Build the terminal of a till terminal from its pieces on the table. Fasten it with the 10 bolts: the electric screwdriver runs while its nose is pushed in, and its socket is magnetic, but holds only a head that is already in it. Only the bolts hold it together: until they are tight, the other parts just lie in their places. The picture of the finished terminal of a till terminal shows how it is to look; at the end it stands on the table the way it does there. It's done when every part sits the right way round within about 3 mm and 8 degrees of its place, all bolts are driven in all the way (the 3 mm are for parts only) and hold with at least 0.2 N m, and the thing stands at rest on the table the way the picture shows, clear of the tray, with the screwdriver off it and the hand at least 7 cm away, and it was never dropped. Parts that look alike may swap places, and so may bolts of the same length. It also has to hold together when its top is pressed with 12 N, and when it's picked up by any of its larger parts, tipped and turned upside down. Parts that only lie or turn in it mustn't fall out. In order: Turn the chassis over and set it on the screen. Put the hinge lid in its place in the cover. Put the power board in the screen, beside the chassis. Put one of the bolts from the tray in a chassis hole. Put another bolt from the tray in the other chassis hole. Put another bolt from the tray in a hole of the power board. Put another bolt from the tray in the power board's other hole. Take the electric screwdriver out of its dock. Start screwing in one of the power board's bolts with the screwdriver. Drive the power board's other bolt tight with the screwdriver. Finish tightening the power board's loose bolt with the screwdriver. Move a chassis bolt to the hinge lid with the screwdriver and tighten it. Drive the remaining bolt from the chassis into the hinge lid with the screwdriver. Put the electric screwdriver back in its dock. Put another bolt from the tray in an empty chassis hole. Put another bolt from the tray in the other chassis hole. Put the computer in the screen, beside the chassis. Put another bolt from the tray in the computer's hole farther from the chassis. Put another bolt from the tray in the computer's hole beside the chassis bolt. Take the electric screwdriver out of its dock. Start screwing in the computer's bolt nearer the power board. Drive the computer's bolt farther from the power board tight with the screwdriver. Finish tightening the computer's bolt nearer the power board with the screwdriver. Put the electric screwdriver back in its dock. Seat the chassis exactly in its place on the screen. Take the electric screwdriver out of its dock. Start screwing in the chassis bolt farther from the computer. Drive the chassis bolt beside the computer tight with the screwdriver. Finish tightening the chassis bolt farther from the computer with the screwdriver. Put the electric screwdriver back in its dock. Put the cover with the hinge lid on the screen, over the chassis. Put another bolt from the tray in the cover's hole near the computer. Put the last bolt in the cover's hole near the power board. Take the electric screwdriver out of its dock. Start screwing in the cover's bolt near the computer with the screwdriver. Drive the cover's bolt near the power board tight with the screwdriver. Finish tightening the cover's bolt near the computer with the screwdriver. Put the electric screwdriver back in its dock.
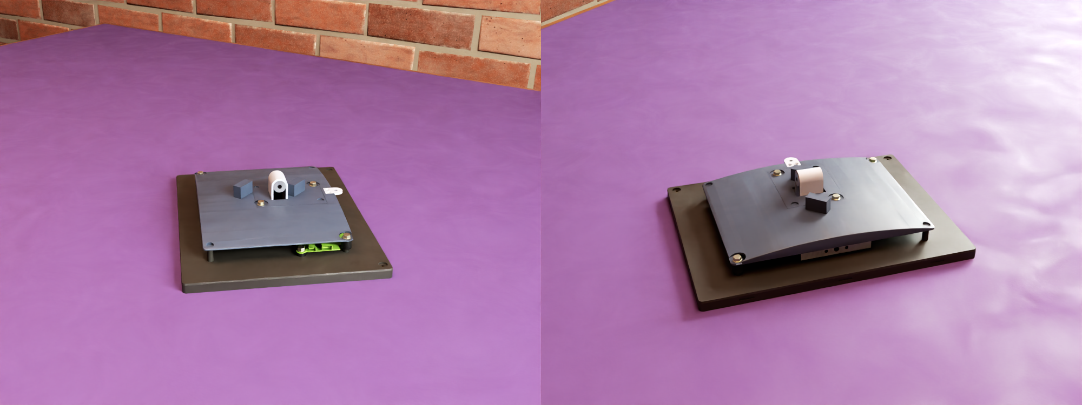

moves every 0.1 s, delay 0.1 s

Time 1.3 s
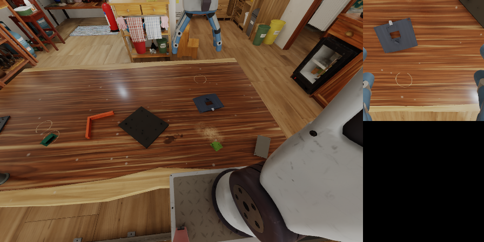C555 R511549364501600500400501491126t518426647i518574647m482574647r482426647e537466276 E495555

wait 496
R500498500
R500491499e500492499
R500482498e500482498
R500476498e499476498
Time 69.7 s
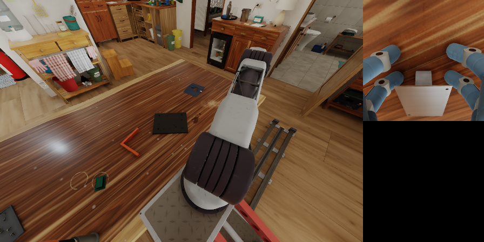C550 R609650455497600506594500534050t518467646i518533646m482533646r482467647e569558372 E455550

Rt500504500i500495500m500495500r500505500
Rt500504500i500495500m500495500r500505500
Rt500504500i500495500m500495500r500505500
Rt500504500i500495500m500495500r500505500
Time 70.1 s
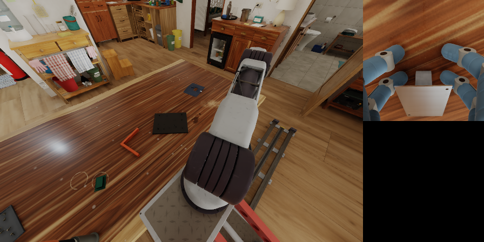C550 R609650455497600506594500534039t518472646i518527646m482527646r482473647e569558372 E455550

Rt500504500i500495500m500495500r500505500
Rt500504500i500495500m500495500r500505500
Rt500504500i500495500m500495500r500505500
Rt500504500i500495500m500495500r500505500
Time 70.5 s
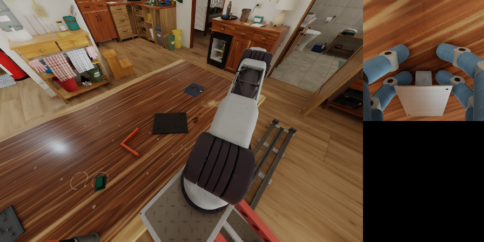C550 R609650455497600506594500534030t518477646i518522646m482522646r482478647e569558372 E455550

Rt500504500i500495500m500495500r500505500
Rt500504500i500495500m500495500r500505500
Rt500504500i500495500m500495500r500505500
Rt500504500i500495500m500495500r500501500
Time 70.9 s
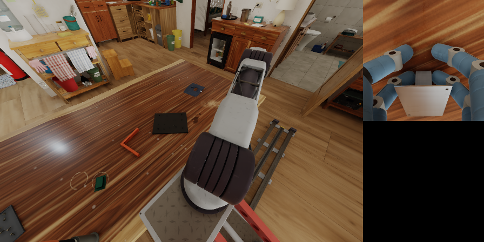C550 R609650455497600506594500534018t518482646i518516647m482517647r482483647e569557372 E455550

Rt500504500i500495500m500500499r500500499
Rt500504500i500495500m500501499r500500499
Rt500504500i500495500
Rt500504500i500495500
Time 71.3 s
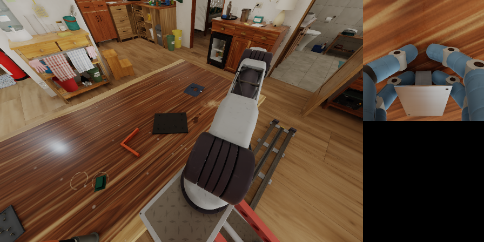C550 R609650455497600506594500534007t518487646i518510647m482518646r482482646e569558372 E455550

Rt500504500i500495500r500500501
Rt500504500i500495500r500500501
Rt500504500r500499500
Rt500504500r500500499
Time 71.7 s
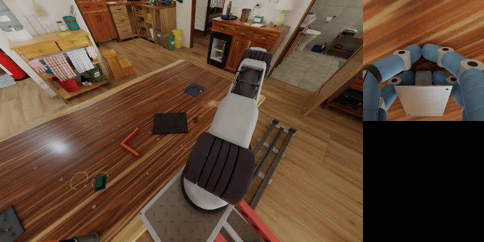C550 R609650455497600506594500534000t518492647i518506647m482518646r482482647e569558372 E455550

Rt500501500i500497499m500499500r500503499
Rt500504498i500492496m500493498r500509498
Rt500507496i500486494m500488496r500514496
Rt500509496i500485493m500487496r500515495
Rm500487495
hold
